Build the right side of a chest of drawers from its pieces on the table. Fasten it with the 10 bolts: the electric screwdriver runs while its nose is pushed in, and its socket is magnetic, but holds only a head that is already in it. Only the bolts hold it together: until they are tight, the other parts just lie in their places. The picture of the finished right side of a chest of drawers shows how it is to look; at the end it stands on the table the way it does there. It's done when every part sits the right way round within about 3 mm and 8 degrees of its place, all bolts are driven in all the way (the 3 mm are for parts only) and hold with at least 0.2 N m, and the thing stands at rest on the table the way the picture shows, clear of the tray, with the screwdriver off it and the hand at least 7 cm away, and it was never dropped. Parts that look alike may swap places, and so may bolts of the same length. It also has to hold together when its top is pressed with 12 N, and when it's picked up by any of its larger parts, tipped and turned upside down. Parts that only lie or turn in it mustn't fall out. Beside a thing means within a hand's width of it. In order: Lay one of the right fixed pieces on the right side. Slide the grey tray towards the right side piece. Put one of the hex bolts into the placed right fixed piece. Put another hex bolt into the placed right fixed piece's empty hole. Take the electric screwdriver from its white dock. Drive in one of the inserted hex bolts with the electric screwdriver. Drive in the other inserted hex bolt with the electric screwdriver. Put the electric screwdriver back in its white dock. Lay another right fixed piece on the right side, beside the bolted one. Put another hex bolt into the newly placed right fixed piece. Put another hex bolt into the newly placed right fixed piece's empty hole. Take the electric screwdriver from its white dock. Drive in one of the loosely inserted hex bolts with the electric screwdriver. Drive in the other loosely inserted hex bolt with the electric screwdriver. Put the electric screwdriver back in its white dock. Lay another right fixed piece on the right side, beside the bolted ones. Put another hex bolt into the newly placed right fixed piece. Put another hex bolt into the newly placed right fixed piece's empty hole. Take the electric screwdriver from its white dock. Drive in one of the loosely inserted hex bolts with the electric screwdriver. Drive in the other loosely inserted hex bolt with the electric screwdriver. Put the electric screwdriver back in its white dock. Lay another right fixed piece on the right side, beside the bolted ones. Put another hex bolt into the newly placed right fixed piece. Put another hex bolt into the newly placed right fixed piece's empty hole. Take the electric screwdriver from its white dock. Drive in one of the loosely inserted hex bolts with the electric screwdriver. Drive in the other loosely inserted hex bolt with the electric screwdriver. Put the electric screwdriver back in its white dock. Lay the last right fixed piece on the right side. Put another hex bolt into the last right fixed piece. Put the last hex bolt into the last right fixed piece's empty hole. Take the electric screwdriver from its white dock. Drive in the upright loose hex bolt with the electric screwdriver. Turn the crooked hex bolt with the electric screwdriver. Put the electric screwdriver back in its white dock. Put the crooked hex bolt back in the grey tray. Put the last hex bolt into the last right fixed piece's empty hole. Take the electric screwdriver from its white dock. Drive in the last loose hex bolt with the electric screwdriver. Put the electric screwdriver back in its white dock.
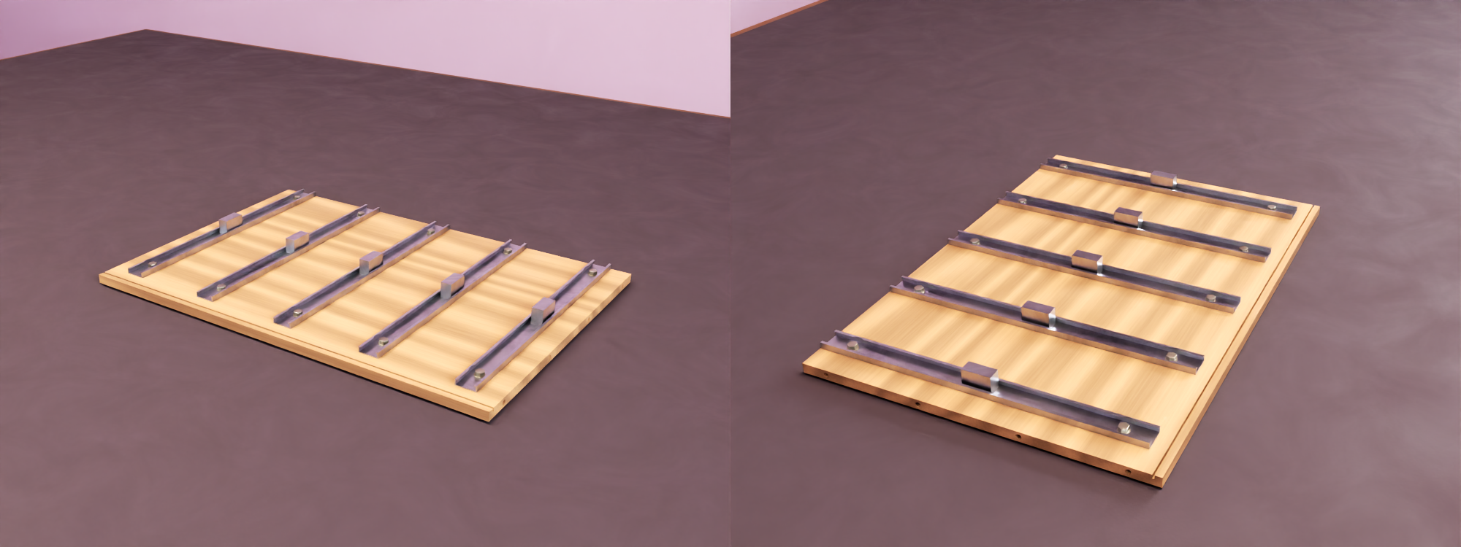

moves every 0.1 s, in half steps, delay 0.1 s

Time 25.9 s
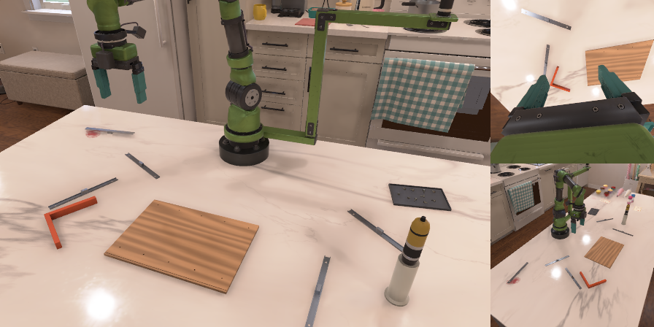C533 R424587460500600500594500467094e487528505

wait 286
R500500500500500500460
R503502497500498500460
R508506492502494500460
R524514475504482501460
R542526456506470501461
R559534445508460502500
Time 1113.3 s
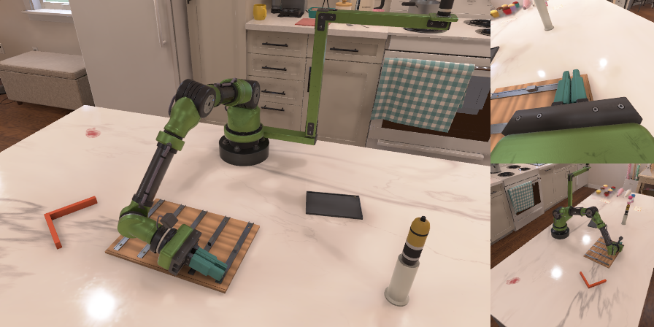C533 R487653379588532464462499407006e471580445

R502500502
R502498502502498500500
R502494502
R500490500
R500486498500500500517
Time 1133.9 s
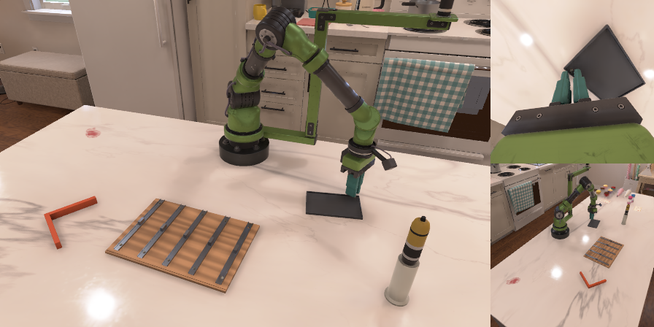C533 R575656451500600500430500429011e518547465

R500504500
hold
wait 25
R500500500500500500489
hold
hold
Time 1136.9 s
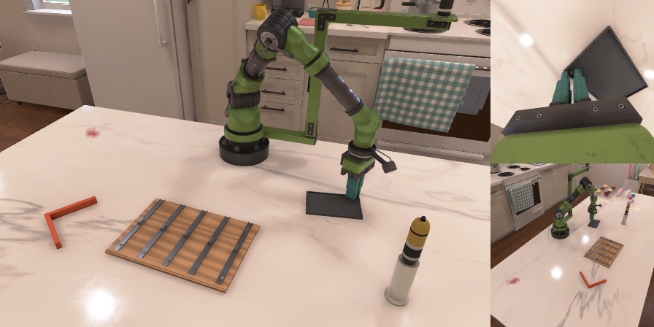C533 R575657451500600500430500429010e519548464

hold
R498506502500500500500
hold
R500500500
hold
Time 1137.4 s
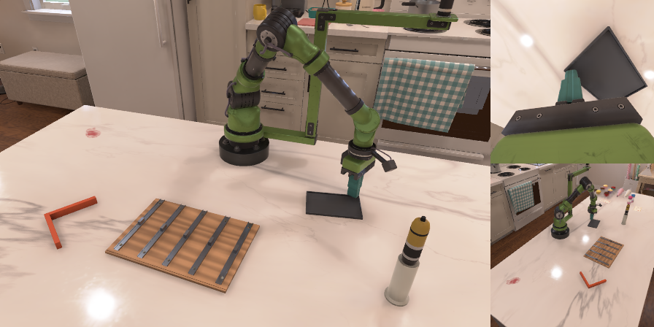C533 R575656451500600500430500429000e518547465

hold
hold
hold
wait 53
R500498500
R500496500500500500514
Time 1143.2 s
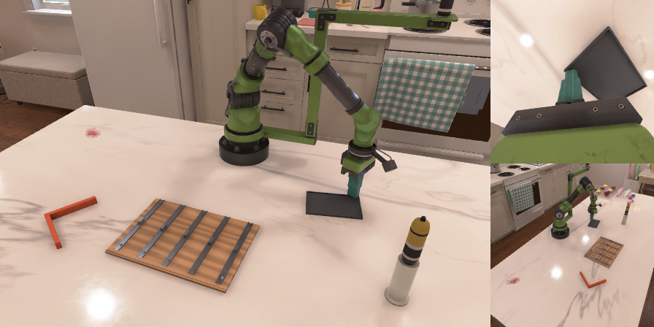C533 R575656451500600500430500429000e518547465

R500496500500500500513
R500496500
hold
hold
hold
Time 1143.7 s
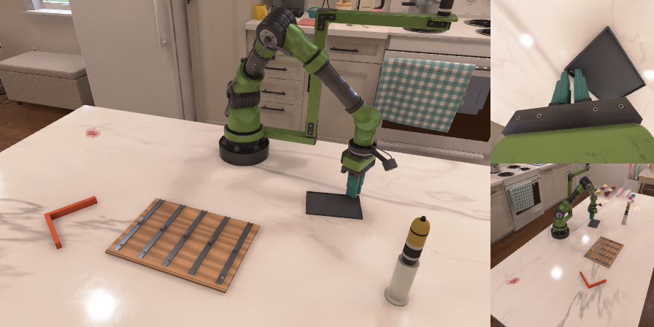C533 R575655451500600500430500429013e518547465

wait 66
R500502500
R502504498
R503506497
R502506498
R500506500
R498504498
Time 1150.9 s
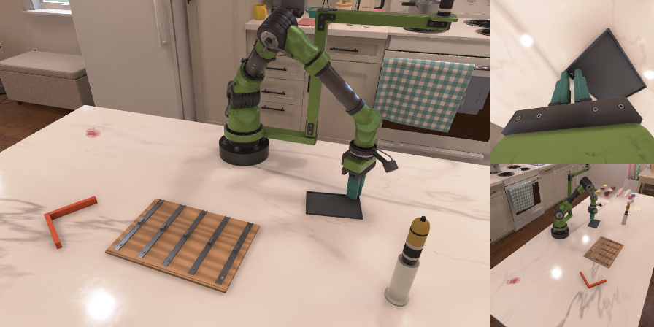C533 R576657450500600500430500429013e519548465

R497502497
R495500495
R493500492
R492500492
R492500492
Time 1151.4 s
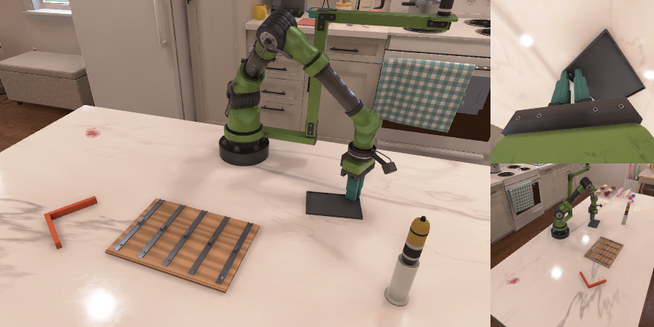C533 R574657449500600500430500429013e518548464

R492500492
R492500492
R492500492
R492500492
R492498492
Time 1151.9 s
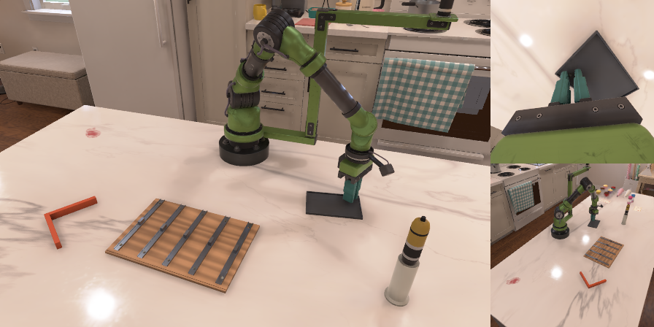C533 R572657447500600500430500429013e516548464

R493498492
R493500492
R493500492
R495500495
R498498498
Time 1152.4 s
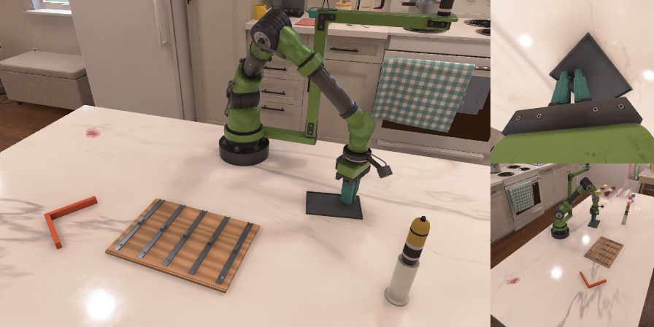C533 R570657445500600500430500429013e515548463

R500494500
R502488500
R502482502
R500482502
hold
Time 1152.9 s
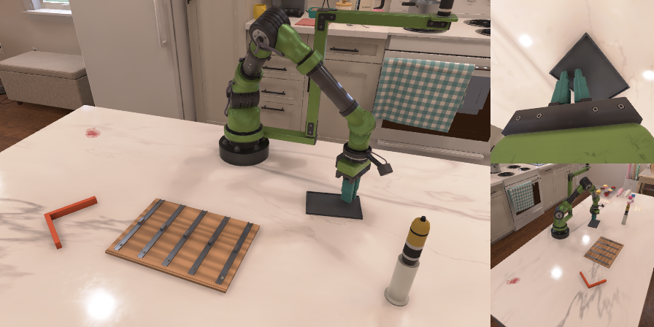C533 R570654445500600500430500429013e514546464

hold
hold
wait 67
R500500500500500500503
R502500500500504500500
R502500500500512500500
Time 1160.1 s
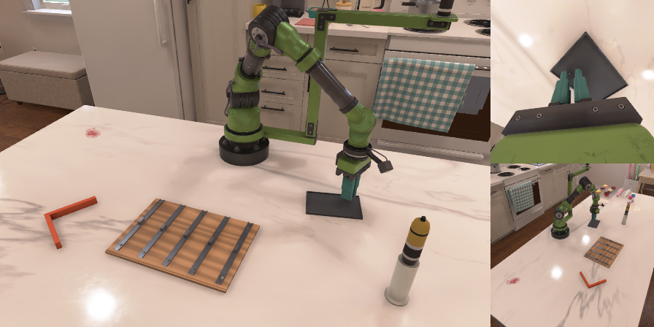C533 R570653445500600500430500429013e514546465

R502500502502530502500
R503498505503546503495
R505498505503560503500
R505500505503568503500
R507498506503572503500
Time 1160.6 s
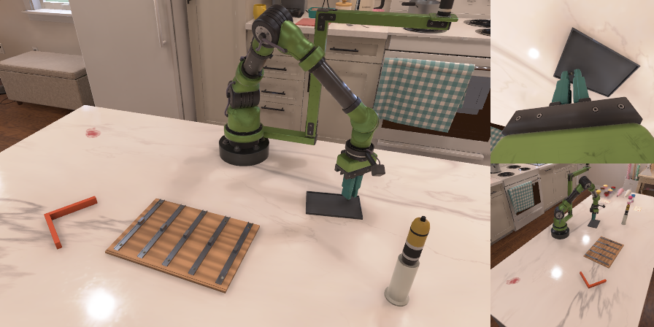C533 R571653446498600502408499461011e516546466

R505498505502574502500
R507498506500572502500
R507500506500572500500
R507500506500574500500
R507500508500572498500
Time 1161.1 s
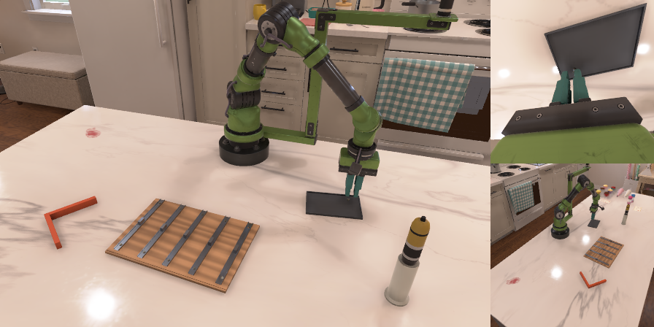C533 R573653447500600504404498529011e519544469

R507498506500568498500
R505498503500560498500
R503498503500544498500
R502500502500526498500
hold
